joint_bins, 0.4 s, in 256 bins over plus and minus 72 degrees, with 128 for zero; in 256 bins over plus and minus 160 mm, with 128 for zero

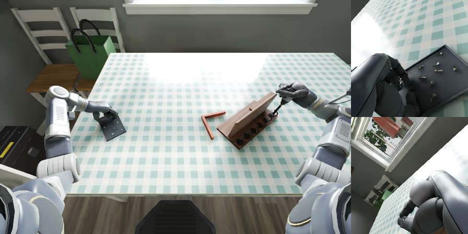R joints 55 54 -16 33 103 -87 -4, 578 -436 180, 20 98 0, 98 -20 -2, 0, tips 15 22 124, 21 28 114, 6 42 76, -10 38 75, -22 36 73. L joints 39 47 -20 48 58 -98 -78, 531 327 -2, -11 -16 -98, -48 87 -9, 6, tips 18 -31 104, 18 -60 108, 7 -44 74, -10 -40 66, -21 -39 60. Torso joints 505. Base. Head 0 53. Camera 108 -1 598, 60 0 -80, 0 -100 0

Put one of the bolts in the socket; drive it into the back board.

128 128 128 127 128 128 127 0 128 128 128 128 128 128 128 128 128 128 128 128 128 128 128 128 128 128 128 128 128 128 27 128 129 128 128 128 128 128 128 128 128 128 128 128 128 128 128 128 128 128 128 128
